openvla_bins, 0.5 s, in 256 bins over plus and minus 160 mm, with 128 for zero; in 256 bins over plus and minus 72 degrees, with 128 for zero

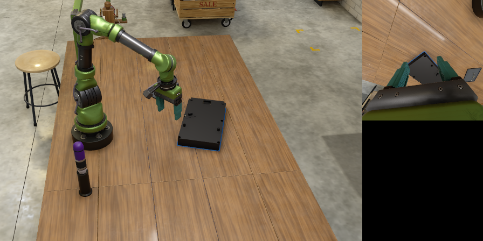R -44 -34 1569, 4 74 67, -78 -40 48, 72. Camera 1902, 3 -79 -61

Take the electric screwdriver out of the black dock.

117 150 97 128 174 161 195
